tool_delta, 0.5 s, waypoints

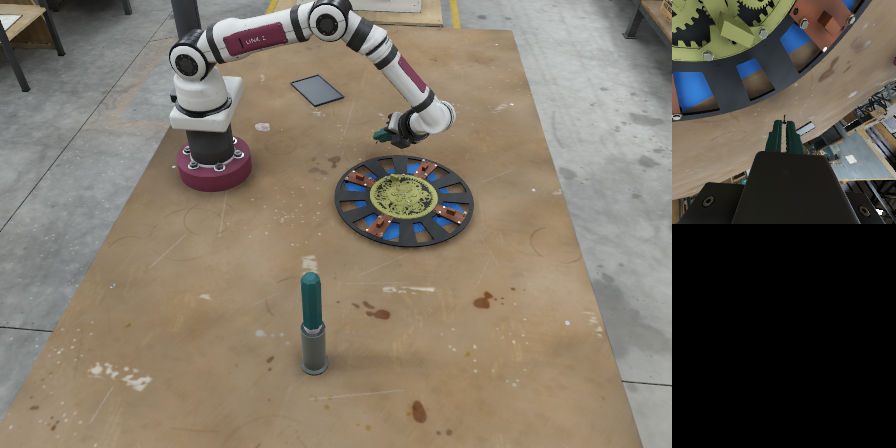R 109 746 1084, -38 65 66, -87 -49 -3, 6. Camera 1563, 0 69 72, 100 0 0

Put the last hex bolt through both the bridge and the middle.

R577478409535455465494
